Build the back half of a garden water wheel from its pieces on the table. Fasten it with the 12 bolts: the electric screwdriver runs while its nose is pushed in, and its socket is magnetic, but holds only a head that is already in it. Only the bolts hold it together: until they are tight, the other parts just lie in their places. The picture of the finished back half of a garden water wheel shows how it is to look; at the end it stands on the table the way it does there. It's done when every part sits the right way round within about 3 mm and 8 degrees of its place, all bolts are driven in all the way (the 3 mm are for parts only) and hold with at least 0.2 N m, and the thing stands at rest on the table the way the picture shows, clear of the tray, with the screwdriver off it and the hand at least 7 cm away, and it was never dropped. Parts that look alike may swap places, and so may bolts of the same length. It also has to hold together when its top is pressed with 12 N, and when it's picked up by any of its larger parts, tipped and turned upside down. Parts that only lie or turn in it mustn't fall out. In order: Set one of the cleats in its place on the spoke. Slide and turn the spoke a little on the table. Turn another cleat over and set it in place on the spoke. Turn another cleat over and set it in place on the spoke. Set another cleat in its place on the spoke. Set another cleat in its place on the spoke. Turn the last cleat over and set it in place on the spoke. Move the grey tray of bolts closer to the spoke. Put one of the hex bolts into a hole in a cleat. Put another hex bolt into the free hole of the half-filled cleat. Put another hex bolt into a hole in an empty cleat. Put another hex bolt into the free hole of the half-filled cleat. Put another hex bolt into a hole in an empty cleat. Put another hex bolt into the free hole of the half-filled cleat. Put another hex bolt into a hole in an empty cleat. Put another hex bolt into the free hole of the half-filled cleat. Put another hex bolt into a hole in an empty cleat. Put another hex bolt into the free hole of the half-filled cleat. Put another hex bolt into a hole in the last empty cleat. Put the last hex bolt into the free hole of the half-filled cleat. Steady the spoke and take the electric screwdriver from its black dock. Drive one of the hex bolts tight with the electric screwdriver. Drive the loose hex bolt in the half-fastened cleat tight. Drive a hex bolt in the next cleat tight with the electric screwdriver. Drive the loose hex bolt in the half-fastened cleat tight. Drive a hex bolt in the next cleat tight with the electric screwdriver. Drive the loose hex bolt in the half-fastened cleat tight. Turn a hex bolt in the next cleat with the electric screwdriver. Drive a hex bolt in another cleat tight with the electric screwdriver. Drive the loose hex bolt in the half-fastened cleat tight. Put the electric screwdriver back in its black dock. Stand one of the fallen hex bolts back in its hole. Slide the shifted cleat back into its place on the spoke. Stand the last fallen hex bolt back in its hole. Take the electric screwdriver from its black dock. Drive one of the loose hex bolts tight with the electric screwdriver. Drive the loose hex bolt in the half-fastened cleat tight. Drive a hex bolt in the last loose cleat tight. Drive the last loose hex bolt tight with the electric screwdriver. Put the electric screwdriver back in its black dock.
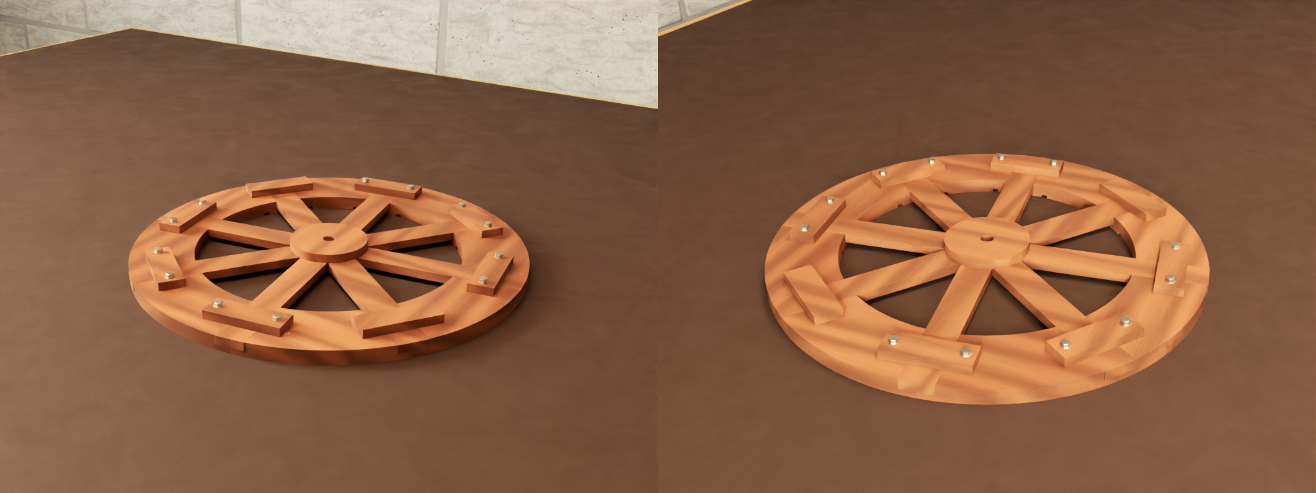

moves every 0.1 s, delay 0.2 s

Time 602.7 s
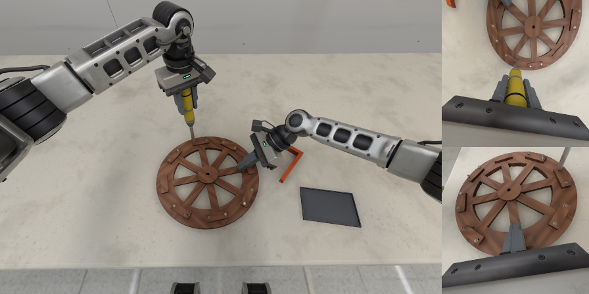C553 R516631332434574485477499597000e595566288 L479594357499600500420499440030e429549306 E500553

hold
L499509501
hold
L499509500
hold
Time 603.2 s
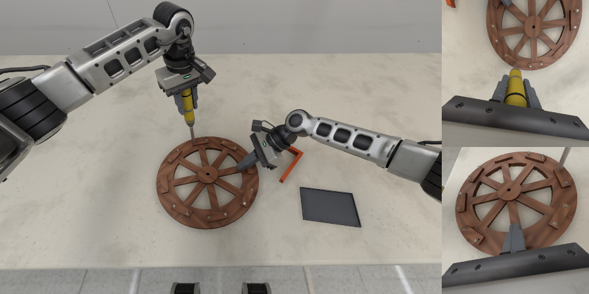C553 R516631332434574485477499597000e595566288 L479594357499600500420499440030e429549306 E500553

hold
hold
L500509500
hold
L499509501
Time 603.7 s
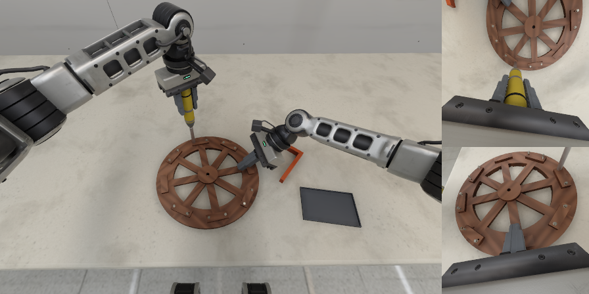C553 R516631332434574485477499597000e595566288 L479594357499600500420500440030e429549306 E500553

L499509501
hold
hold
hold
hold
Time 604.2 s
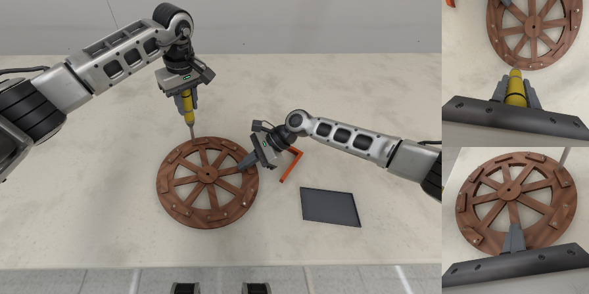C553 R516631332434574485477499597000e595566288 L479594357499600500420500440030e429549306 E500553

L499509501
hold
hold
hold
hold
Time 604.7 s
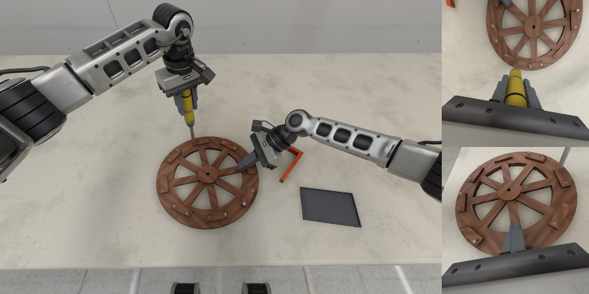C553 R516631332434574485477499597000e595566288 L479595357499600500420500440030e429549306 E500553

hold
hold
hold
L499509500
hold
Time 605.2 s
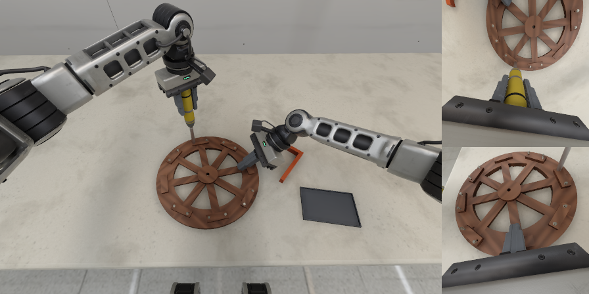C553 R516631332434574485477499597000e595566288 L479595357499600500420500440030e429549306 E500553

hold
hold
hold
hold
hold
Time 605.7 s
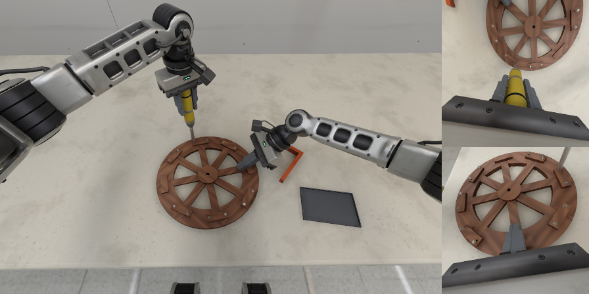C553 R516631332434574485477499597000e595566288 L479595357499600500420500440030e429549306 E500553

hold
hold
hold
hold
hold
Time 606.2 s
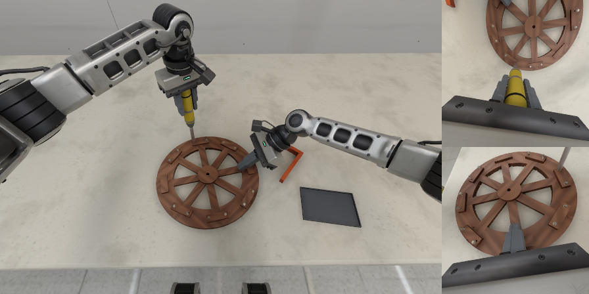C553 R516631332434574485477499597000e595566288 L479595357499600500420500440030e429549306 E500553

hold
hold
hold
hold
hold
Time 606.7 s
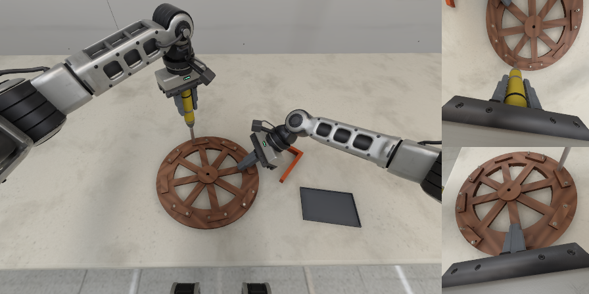C553 R516631332434574485477499597000e595566288 L479595357499600500420500440030e429549306 E500553

hold
hold
hold
hold
hold
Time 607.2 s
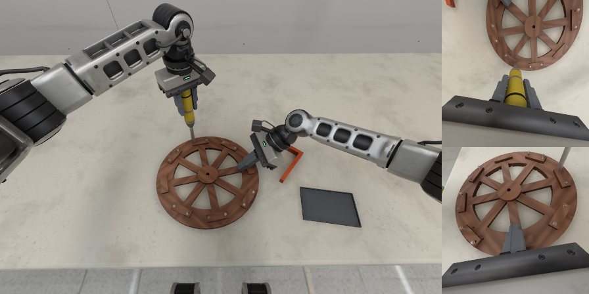C553 R516631332434574485477499597000e595566288 L479595357499600500420500440030e429549306 E500553

hold
hold
hold
hold
hold
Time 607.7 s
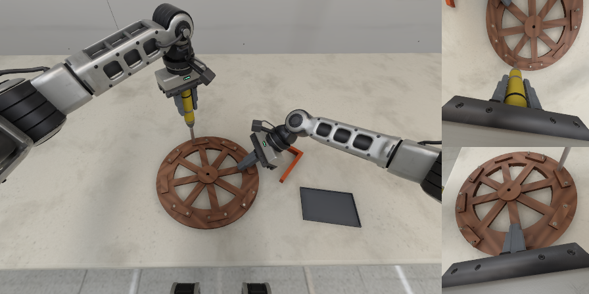C553 R516631332434574485477499597000e595566288 L479595357499600500420500440030e429549306 E500553

hold
hold
hold
hold
hold
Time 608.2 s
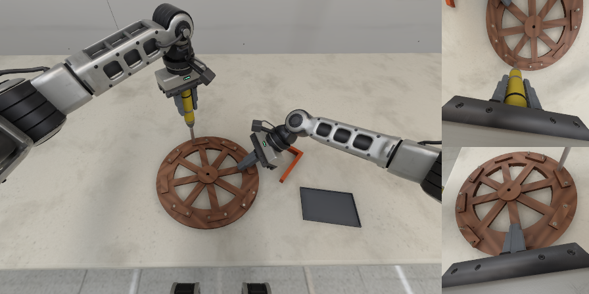C553 R516631332434574485477499597000e595566288 L479595357499600500420500440030e429549306 E500553

hold
L499509501
L499508501
L499506501
L499504501
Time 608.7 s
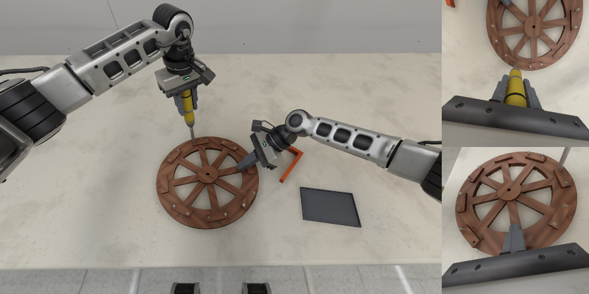C553 R516631332434574485477499597000e595566288 L479595357499600500420500440030e429549306 E500553

L499500501
L499496501
L499492500
L497486499
L493483496
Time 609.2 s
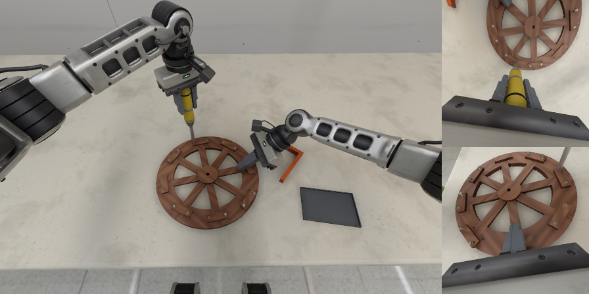C553 R516631332434574485477500597000e595566288 L479593357500600500420500440030e429548306 E500553

L489486494
L486490491e481494496
L483495488
L482498487
L484500488
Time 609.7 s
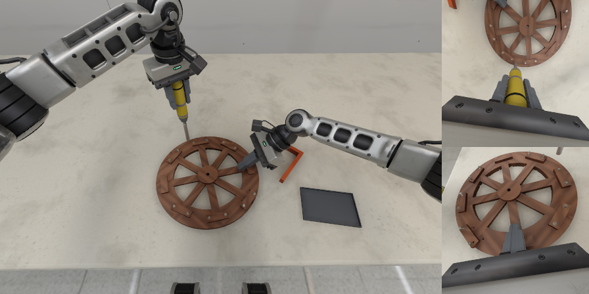C553 R516631332434574485477500597000e595566288 L472586352499600501420500440030e420546304 E500553

L489502492
L494502496
L498501498
hold
hold
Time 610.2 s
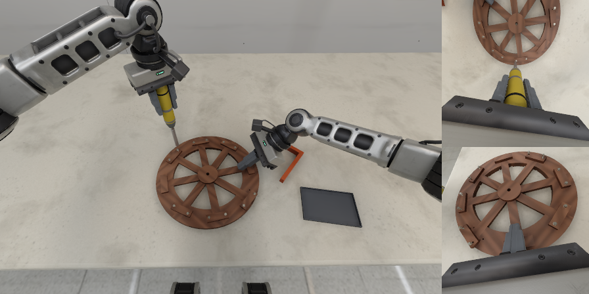C553 R513632327434574485478500597000e591567282 L464588344499600500420500441030e411548297 E500553

L500499501
hold
hold
L500500501
hold
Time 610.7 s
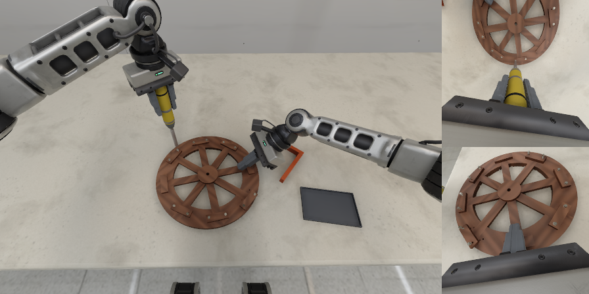C553 R513632327434574485478500597000e591567282 L463588344499600500420500441030e411548297 E500553

hold
hold
hold
hold
hold
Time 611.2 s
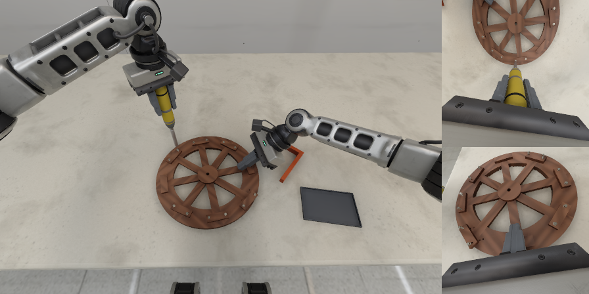C553 R513632327434574485478500597000e591567282 L463588344499600500420500441030e411548297 E500553

hold
hold
hold
hold
hold
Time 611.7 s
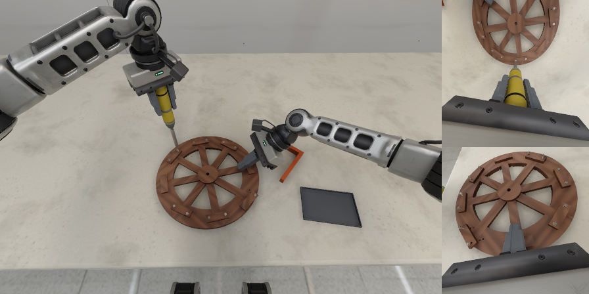C553 R513632327434574485478500597000e591567282 L463588344499600500419500441030e411548297 E500553

L500501500
L499504500
L499505501
L499505501
L500505500
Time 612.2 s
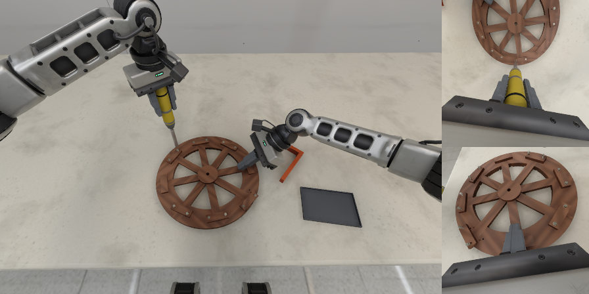C553 R513632327434574485478500597000e591567282 L463589344499600500420500441030e410548297 E500553

L499505500
L499505500
L499505500
L500504501
L500504502
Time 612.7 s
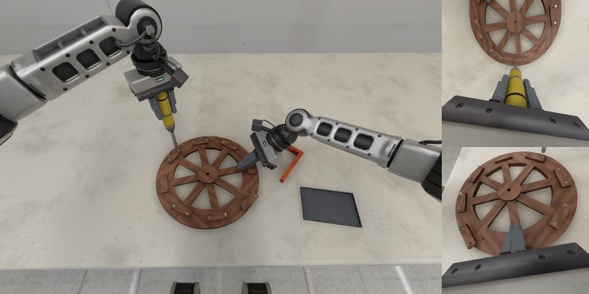C553 R513632327434574485478500597000e591567282 L463592343499600500419500441030e410550296 E500553

L501505501
L500507501
L500509501
L500509501
L500510501
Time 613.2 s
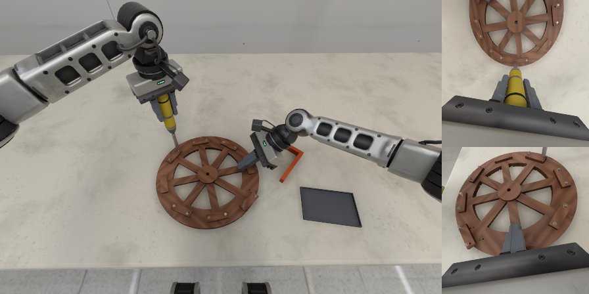C553 R513632327434574485478500597000e591567283 L463594344500600500419501441030e410550296 E500553

L499510500
L499509501
hold
L500509501
hold
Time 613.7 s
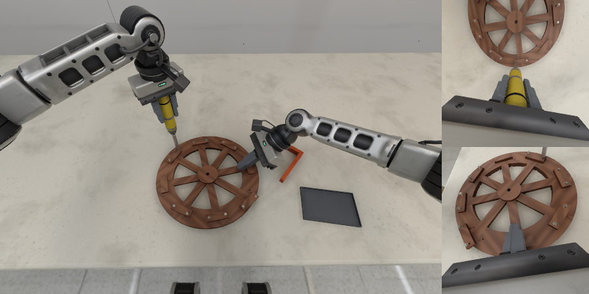C553 R512632327434574485478499597000e591567283 L463595344500600500419500441030e411551296 E500553

hold
hold
L500509500
hold
hold
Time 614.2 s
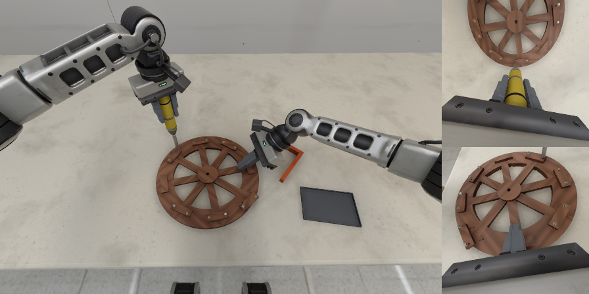C553 R512632327434574485478499597000e591567283 L464595344499600500419499441030e411551296 E500553

L499509501
hold
hold
L500509500
hold
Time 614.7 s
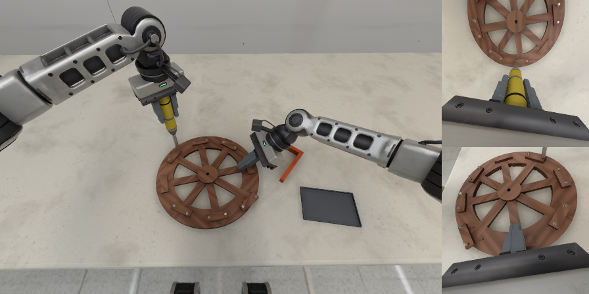C553 R512632327434574485478499597000e591567283 L463595344499600500419499441030e411551296 E500553

hold
hold
hold
hold
hold
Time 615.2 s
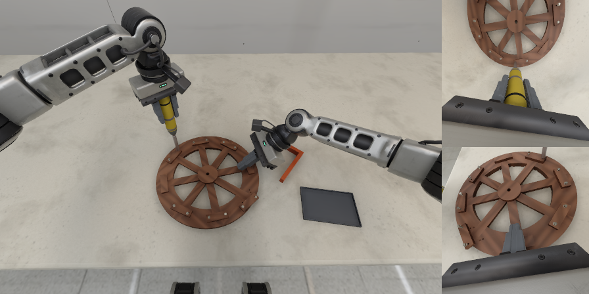C553 R512632327434574485478499597000e591567283 L464595344499600500419499441030e411551296 E500553

hold
hold
hold
hold
hold
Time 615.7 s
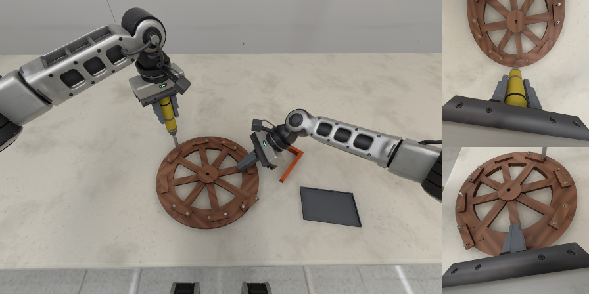C553 R512632327434574485478499597000e591567283 L464595344499600500419499441030e411551296 E500553

hold
L500508501
hold
L500508500
L500509500
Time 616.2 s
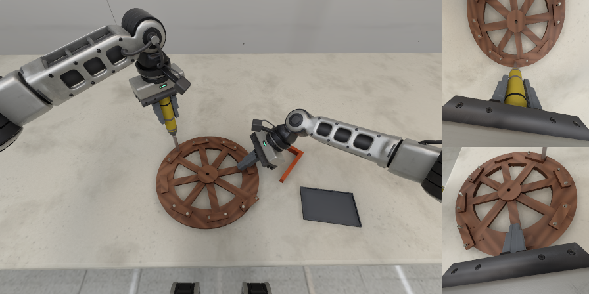C553 R513632327434574485478499597000e591567283 L464595344499600500419499441030e411551296 E500553

hold
hold
hold
hold
hold
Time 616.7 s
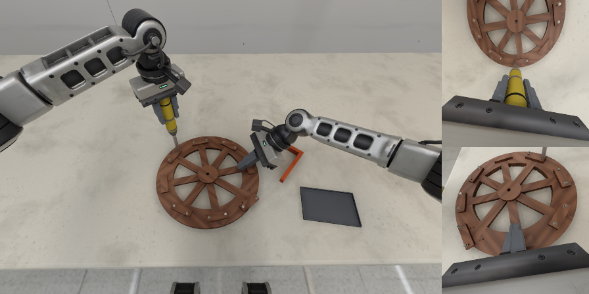C553 R513632327434574485478499597000e591567283 L464596344499600500419499441030e411551296 E500553

L499508500
hold
L499509500
hold
hold
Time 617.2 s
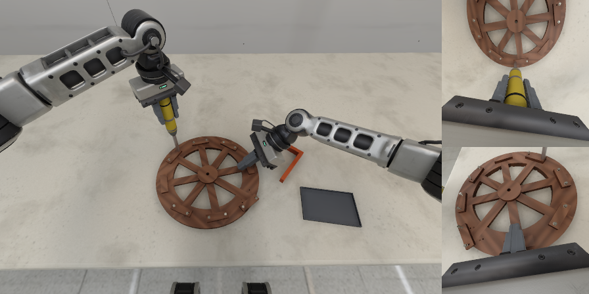C553 R512632327434574485478499597000e591567283 L463596344500600500420500440030e410551296 E500553

hold
hold
hold
hold
hold
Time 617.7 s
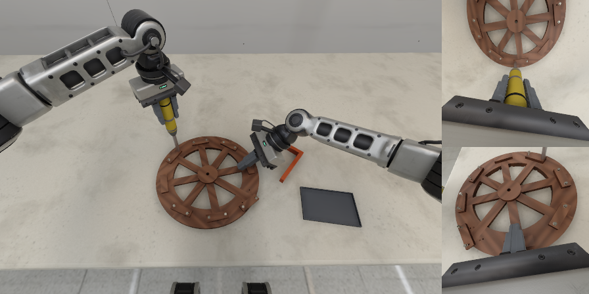C553 R512632327434574485478499597000e591567283 L463596344499600500419500441030e410551296 E500553

hold
hold
hold
L499508500
L499506501
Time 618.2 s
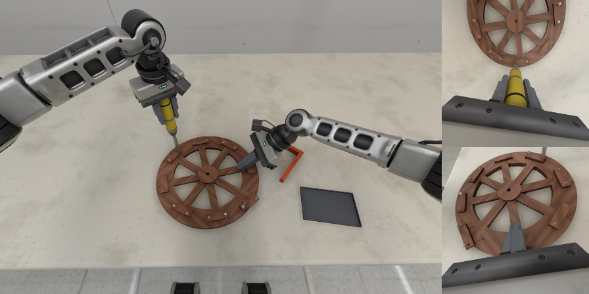C553 R512632327434574485478499597000e591567283 L463596344499600500419500441030e410551296 E500553

L499503501
L499498501
L499493501
L498490499
L497484496
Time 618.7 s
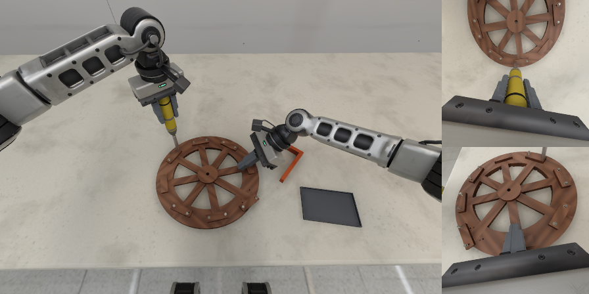C553 R512632327434574485478500597000e591567283 L463594344500600500419500441030e410550296 E500553

L495486492
L493488488e487492495
L492491485e484489494
L492496485
L494499489
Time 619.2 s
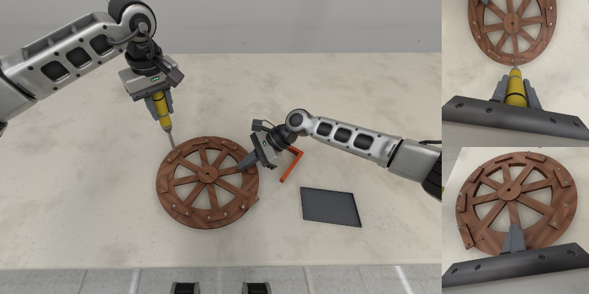C553 R513632327434574485478500597000e591567282 L460587338499600501419500441030e405546294 E500553

L496500493
L498500497
hold
hold
hold
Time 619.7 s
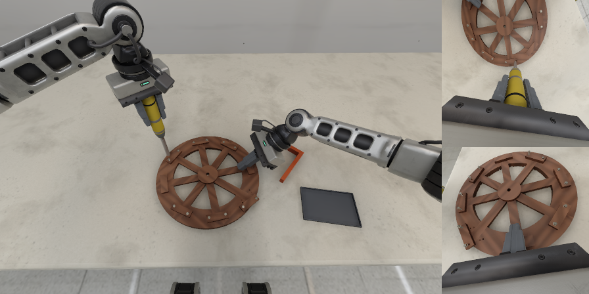C553 R513632327434574485478500597000e591567282 L458587335499600500419500441030e402546292 E500553

hold
hold
L500500500
hold
hold
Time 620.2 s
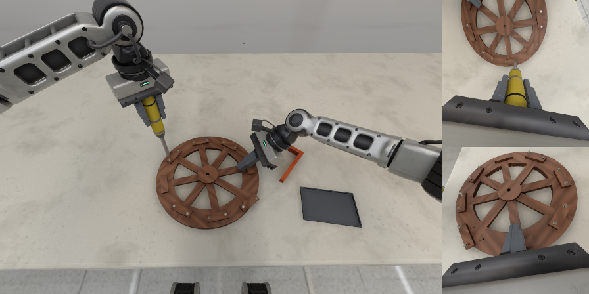C553 R513632327434574485478500597000e591567282 L458587335499600500419500441030e402546292 E500553

hold
hold
hold
L500501501
L499504501
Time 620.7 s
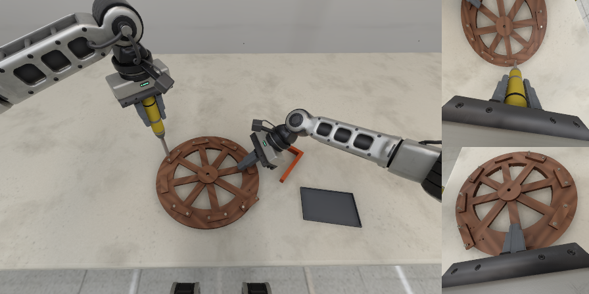C553 R513632327434574485478500597000e591567282 L458587334499600500419500441030e401546292 E500553

L499506500
L499506500
L499505500
L499505500
L500505500
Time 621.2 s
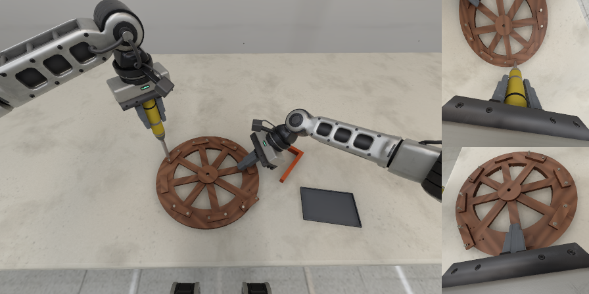C553 R513632327434574485478500597000e591567282 L458590334499600500420500441030e401547291 E500553

L500505500
L499504501
L499504501
L500504500
L500505500
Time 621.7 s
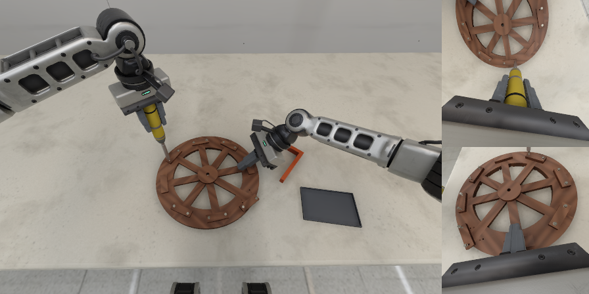C553 R513632327434574485478500597000e591567282 L457593334499600500419500441030e401548291 E500553

L500507500
L500508501
L500510501
L500511500
L499512499
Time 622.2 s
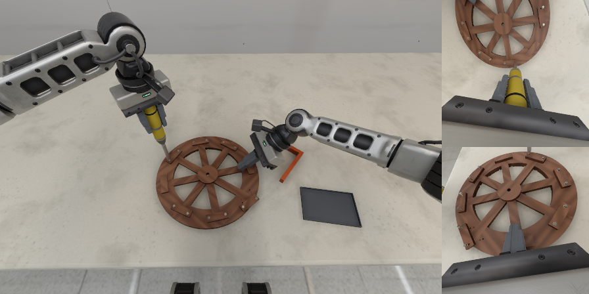C553 R516631332434574485477500597000e595566288 L461592339501600501420501440030e404548295 E500553

hold
hold
L499513500
L496513500
L498513501
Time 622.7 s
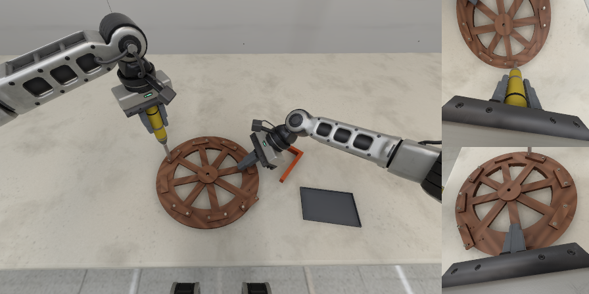C553 R516631332434574485477499597000e595566288 L462592339501600500420501440030e405548295 E500553

hold
hold
hold
hold
L500512500
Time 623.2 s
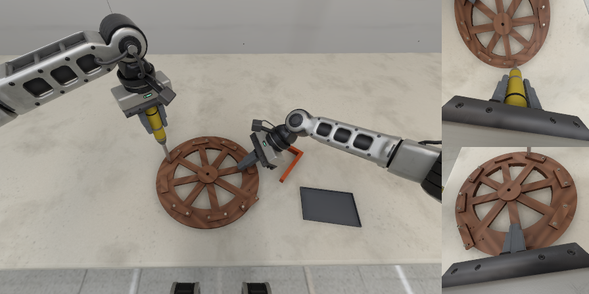C553 R516631332434574485477499597000e595566288 L461593339499600501420500440030e405548295 E500553

hold
hold
L499512500
hold
hold
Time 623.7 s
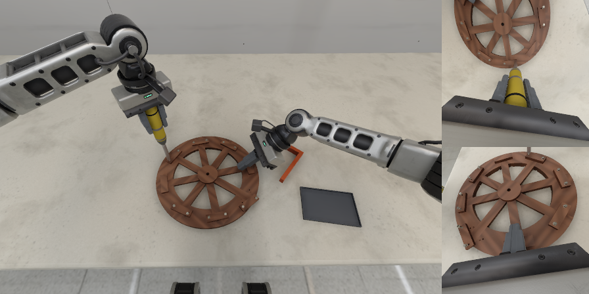C553 R516631332434574485477499597000e595566288 L461593339499600500420500440030e405548295 E500553

L499510500
hold
hold
hold
hold
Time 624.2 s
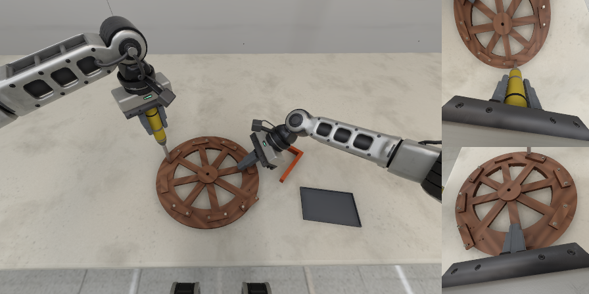C553 R516631332434574485477499597000e595566288 L461594339500600500420500440030e404548295 E500553

L500510500
hold
L500510499
hold
hold
